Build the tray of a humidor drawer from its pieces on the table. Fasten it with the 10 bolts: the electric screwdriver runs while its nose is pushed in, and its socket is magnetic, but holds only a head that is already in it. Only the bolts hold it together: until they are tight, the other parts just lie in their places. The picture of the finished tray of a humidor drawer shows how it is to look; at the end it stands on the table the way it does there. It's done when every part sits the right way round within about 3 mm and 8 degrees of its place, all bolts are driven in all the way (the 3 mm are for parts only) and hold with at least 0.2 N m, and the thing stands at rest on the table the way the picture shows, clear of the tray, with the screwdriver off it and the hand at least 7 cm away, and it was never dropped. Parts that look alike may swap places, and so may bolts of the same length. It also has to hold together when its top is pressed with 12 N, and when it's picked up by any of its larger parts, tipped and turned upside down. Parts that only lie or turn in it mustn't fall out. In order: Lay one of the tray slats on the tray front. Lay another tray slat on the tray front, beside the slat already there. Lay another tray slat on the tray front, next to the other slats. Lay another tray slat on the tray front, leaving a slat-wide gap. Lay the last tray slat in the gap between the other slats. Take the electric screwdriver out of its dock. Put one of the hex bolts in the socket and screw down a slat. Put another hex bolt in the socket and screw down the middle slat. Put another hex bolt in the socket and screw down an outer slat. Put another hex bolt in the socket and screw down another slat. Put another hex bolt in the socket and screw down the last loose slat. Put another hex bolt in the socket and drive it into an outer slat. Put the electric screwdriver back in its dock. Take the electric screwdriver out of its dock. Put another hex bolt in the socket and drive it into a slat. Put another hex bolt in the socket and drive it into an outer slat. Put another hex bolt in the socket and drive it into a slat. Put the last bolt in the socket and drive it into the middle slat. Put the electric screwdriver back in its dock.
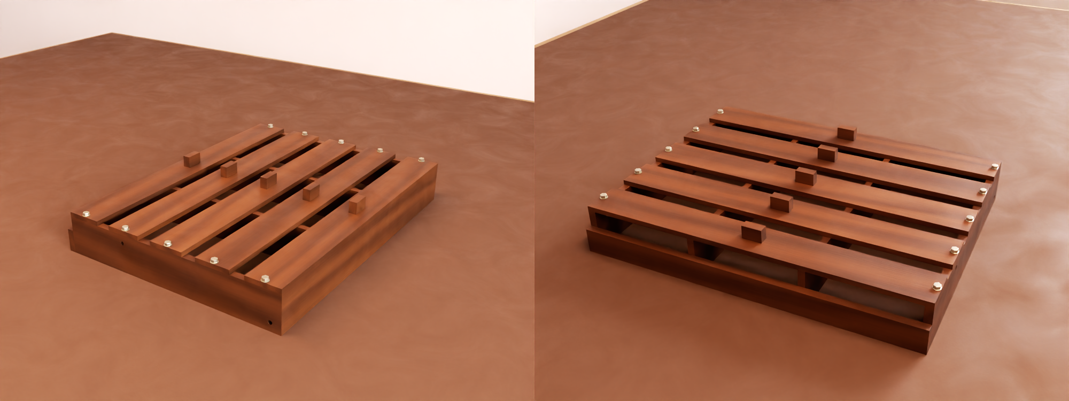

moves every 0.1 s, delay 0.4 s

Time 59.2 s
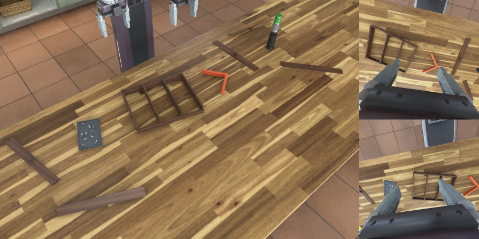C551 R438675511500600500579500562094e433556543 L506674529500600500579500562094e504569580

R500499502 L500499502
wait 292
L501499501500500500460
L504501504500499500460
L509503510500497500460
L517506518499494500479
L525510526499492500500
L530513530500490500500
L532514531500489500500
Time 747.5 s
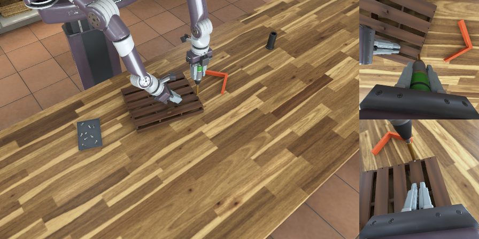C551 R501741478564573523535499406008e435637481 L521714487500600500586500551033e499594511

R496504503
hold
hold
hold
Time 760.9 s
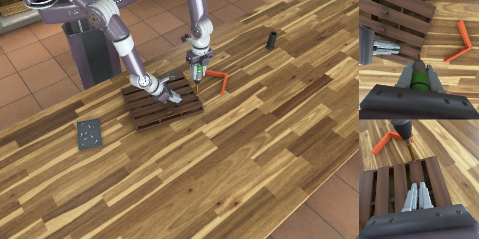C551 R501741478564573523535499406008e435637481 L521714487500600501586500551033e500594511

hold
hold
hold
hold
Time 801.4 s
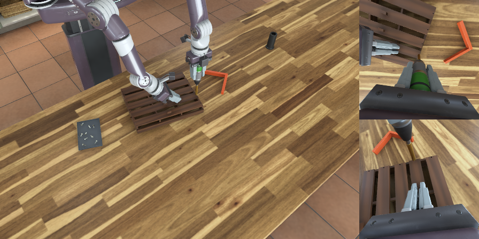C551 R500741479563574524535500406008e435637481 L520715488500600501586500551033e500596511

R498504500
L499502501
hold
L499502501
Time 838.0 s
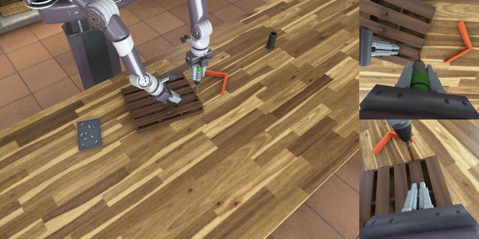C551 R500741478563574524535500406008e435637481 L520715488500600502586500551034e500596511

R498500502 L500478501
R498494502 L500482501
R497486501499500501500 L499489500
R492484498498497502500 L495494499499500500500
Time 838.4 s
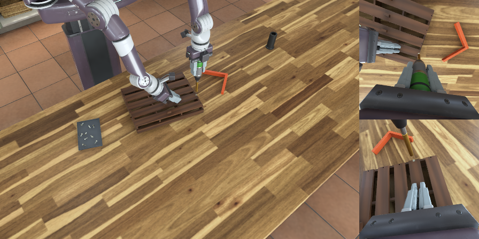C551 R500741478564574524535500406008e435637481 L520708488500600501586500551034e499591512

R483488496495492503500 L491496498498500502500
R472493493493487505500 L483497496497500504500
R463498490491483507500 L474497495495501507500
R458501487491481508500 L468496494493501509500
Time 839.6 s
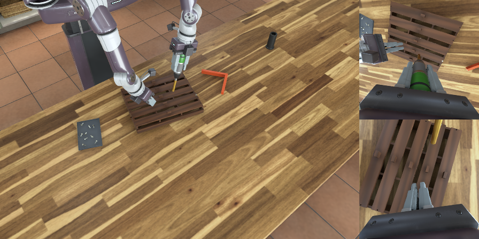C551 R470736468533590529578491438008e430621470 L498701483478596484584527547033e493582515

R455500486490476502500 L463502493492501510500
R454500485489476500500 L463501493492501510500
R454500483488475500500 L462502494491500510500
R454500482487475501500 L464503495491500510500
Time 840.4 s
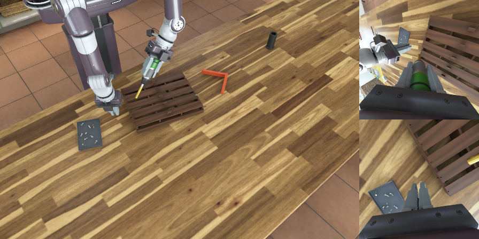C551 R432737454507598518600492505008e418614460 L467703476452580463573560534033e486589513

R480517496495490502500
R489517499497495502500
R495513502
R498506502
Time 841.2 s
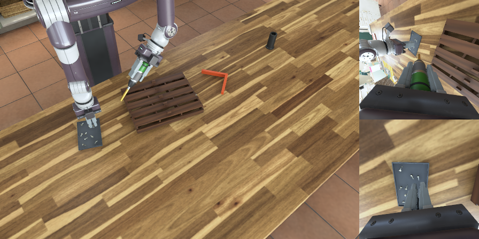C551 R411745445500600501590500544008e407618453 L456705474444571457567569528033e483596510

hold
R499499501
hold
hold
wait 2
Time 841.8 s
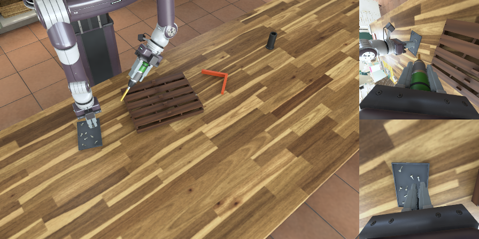C551 R411746445500600500590500544008e407619453 L456705474444571457567569528033e483596510

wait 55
R500500501500500499503
R500502501500500499503
R501505501500500500503
R501510501499501500503
R500513501499501499503
R500510501500500499495
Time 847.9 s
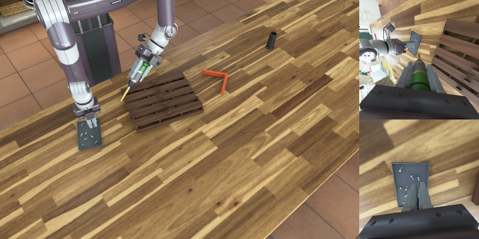C551 R411746445500600500590500544008e406619453 L456705474444571457567569528033e483596510

R499505501
R498502503500497500500
R499500505500493500500
R499499506499487500500
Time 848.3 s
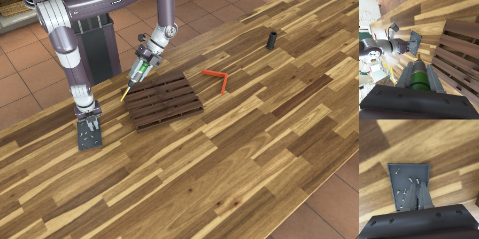C551 R411751445501600500590500543011e406624454 L456705474444571457567569528033e483596510

R499500507500484500500
R499501505500489500500
R498502503
R498502502
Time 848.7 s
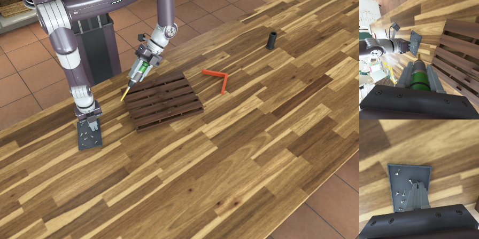C551 R411752446501600500587499550002e406625455 L456705474444571457567569528033e483596510

R499501501
hold
hold
R499500501500500500495
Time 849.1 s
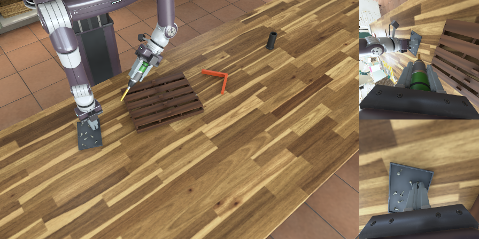C551 R411753448500600500579500561003e405626457 L456705474444571457567569528033e483596510

hold
hold
hold
hold
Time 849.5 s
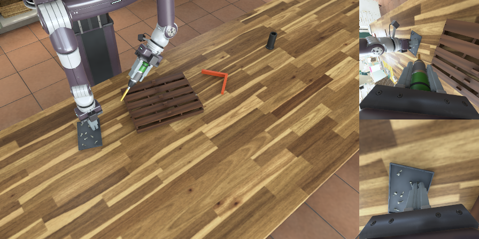C551 R411753448500600500579500561003e405626457 L456705474444571457567569528033e483596510

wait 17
R500499501
R499495501
R499489501
R499481502501502500500
R498477503502504501500 L499498501
R498481502504509502500e507482484 L495498499
R498487501506515503500 L491498496
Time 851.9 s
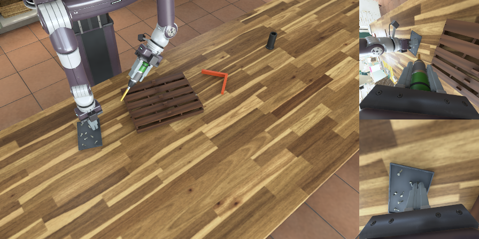C551 R410752448500600500579500561002e405626457 L456705474444571457567569528033e483596510

R498492500507521502500 L482499491
R499494498507527499500 L471499487500501501500
R500493498507533494500 L464498483499501501500
R501492497507537489500 L462500481
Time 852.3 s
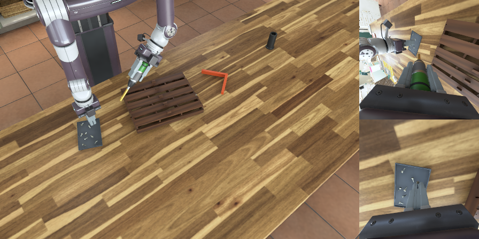C551 R410744448499600503583499555002e406618454 L455705473444571457566569528033e482596510

R502491496508539486500 L466502483
R504491497510538486500e468502494 L474503486
R504491496513538487500 L483504490
R504492496516537487500 L491504495
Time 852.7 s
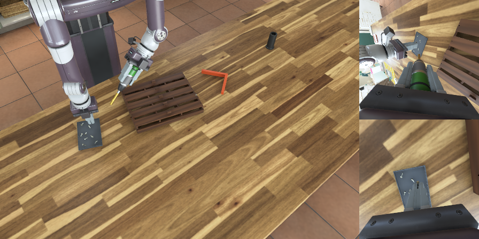C551 R410741447504599513598494518002e402616451 L445705467443571458566570527033e473597506

R503491497518535487500 L497501498e498503494
R502491497519533488500
R502493497516525491500 L500498502
R501495500511516494500
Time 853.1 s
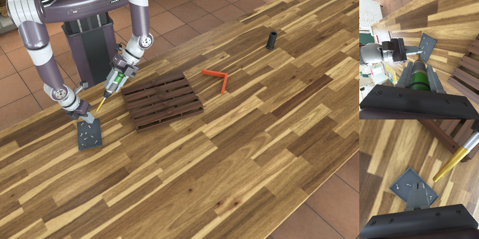C551 R411738445532593518589478460002e389616449 L433708460443571457566570527033e463600502

R501497501506508497500
hold
R500499501
hold
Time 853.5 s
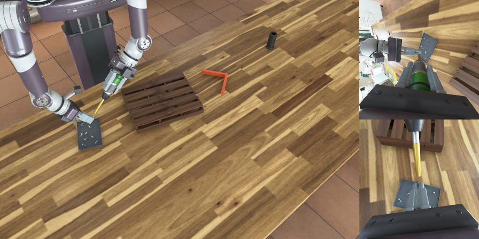C551 R412735443555581521556483419002e378620445 L432708459443570457566570527033e462600501

hold
hold
hold
hold
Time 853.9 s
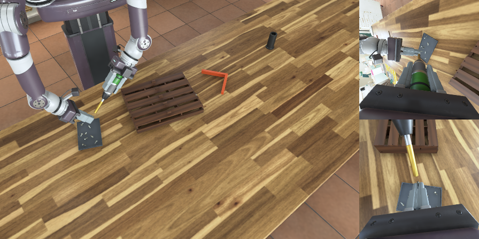C551 R412734443559578521550486414002e377621445 L432708460443570457566570527033e462600501

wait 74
L500499501
L499500500
L498501499
L496502499
L496503499
L497503499
R501498501 L498503499
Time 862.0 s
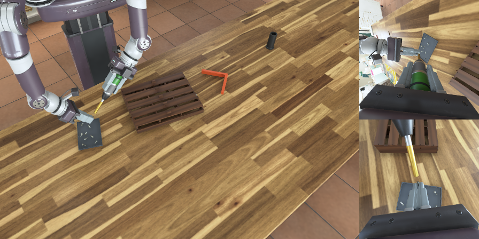C551 R412734443559578521550486415002e376621445 L431709459443570457566570527033e462601501

L498502499
L498500499
L497500499
L497501499
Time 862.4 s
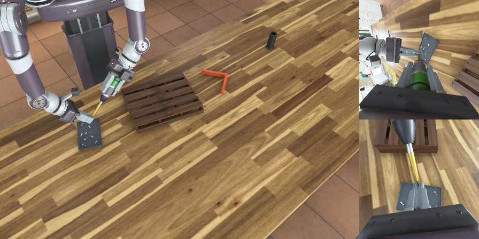C551 R412734443559578521550486415002e376621445 L430710458443570457566570527033e461603500

R501498503 L497502499
L497502499
hold
L498500500
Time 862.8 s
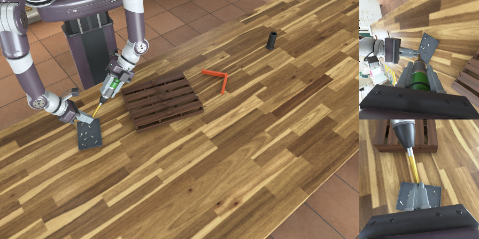C551 R412734443558579521550486415002e377621445 L429711457444571457566570527033e460604499

hold
L499499500
L500498501
L500498502
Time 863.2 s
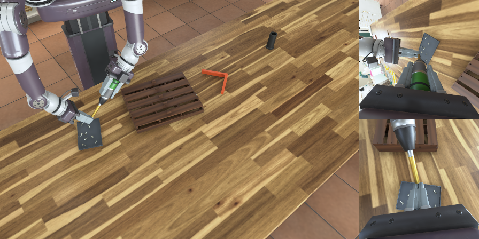C551 R411735443558579521550486414001e377621445 L428712457444571457566570528033e459604499

R502498503 L501499502
L501498501
hold
hold
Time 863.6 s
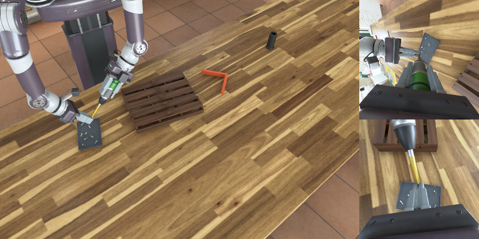C551 R412734443558579520550486414002e377621445 L428712457443570457566570527033e460604499

R501498503
hold
hold
hold
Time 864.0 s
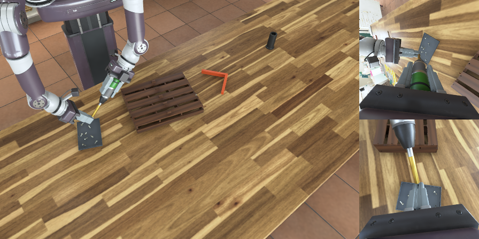C551 R412734443558579521550486415002e377621445 L429711457443571457566570527033e460604499

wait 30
L499500500
L498501500
L498501499
L498502499
L498502499
L497501499
L497501499
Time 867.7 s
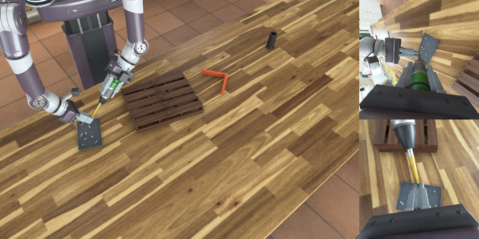C551 R412734443558579521550486415002e377621445 L429712457443570457566570527033e460604499

hold
L500500500
L499499500
L500499501
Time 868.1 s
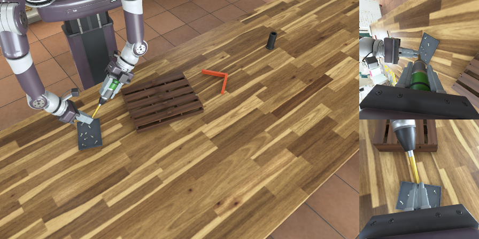C551 R411735443557579520550486414002e377621445 L428712456444571457566570527033e459604499

L500497502
L500497502
L500497502
hold
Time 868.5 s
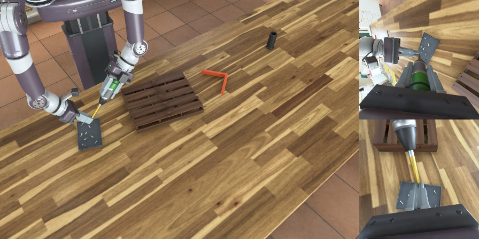C551 R411735443558579521550486414001e377621445 L428712457444571457567569528033e459604499

hold
hold
hold
hold
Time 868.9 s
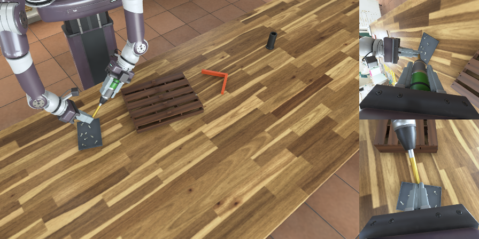C551 R412734443558578521550486415001e376621445 L429712457444571457567569528033e460604499

hold
hold
hold
hold
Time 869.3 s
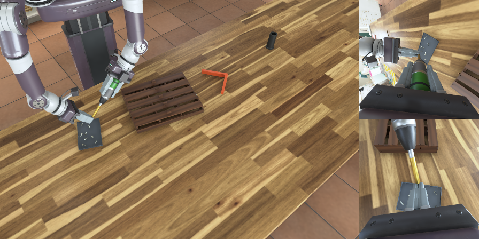C551 R412734443558578521550486415001e376621445 L429712457444571457567569528033e460604499

hold
hold
hold
hold
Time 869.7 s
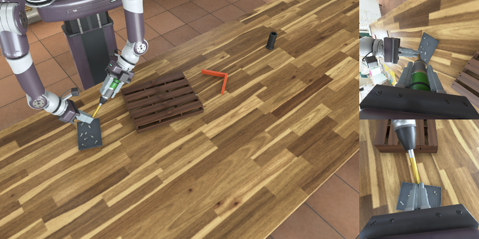C551 R412734443558578521550486415001e376621445 L429712457444571457567569528033e460604499

hold
hold
hold
hold
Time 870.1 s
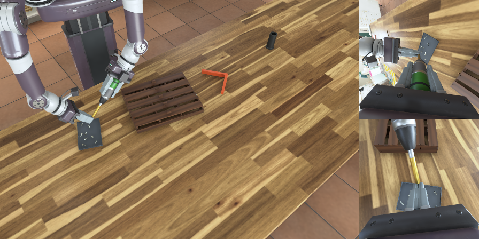C551 R412734443558578521550486415001e376621445 L429712457444571457567569528033e460604499

hold
hold
hold
hold
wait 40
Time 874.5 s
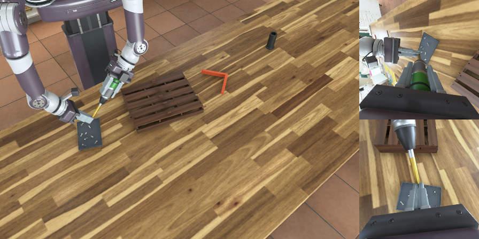C551 R412734443558578521550486415001e376621445 L429712457444571457567569528033e460604499

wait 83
R501499502500500500514
R501499502500500500508
L500498501
R500498501 L502497502
R498497500 L503495503
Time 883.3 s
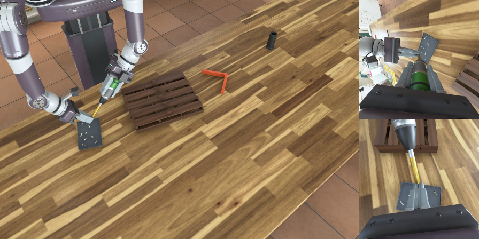C551 R412734443558578521550486415001e376621445 L429712457444571457567569528033e460604499

R499496501 L508492506500500500500
R503495504 L514490508502500499500
R512496510500500501500 L523491510505501497500
R523497515501500502500 L532492511508501496500
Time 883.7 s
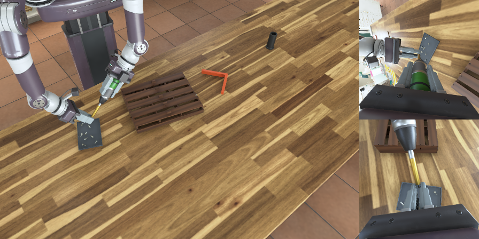C551 R412734443558578521550486415008e377621445 L429711457443570457566570527033e460604499

R531498520501500503500 L539494513510501495500
R536498524501500503500 L542494514510501494500
R537499525501500502500 L542494513511501494500
R536500526501500502500 L541494512511501494500
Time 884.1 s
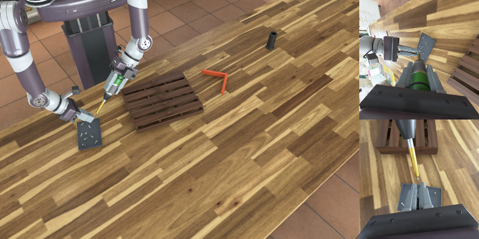C551 R414733444558579521550486415008e378619445 L435708460445573460568567529033e464599501

R536501526501500502500 L540495512511501494500
R538501526501501502500 L539495512511501494500
R540500525501501502500 L540495512511501493500
R540500524502500502500 L539496513510501493500
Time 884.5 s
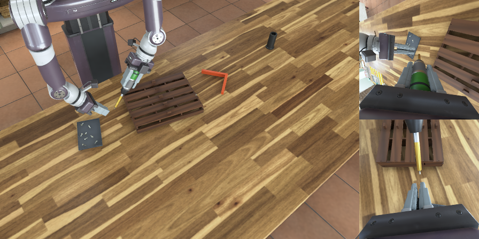C551 R428733454554581523551490414008e393617450 L452706465450582473573557538033e474593502

R539501524502500502500 L538497514509501493500
R538501525501500502500 L537499517508501492500
R536501524501500502500 L536498519505500491500
R535501523501500502500 L535497522503499490500
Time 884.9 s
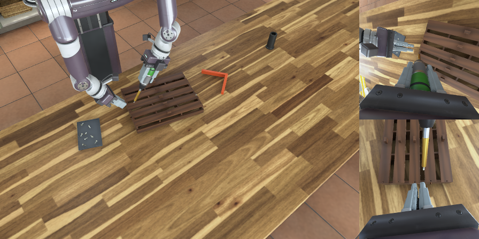C551 R444733465551583524550494414008e409617459 L469704470457589488578544545033e482589503

R528505518501500502500 L534496523502499489500
R517509510 L532497522501500489500
R507511505 L530498521501500490500
R502509501 L530498521501499489500
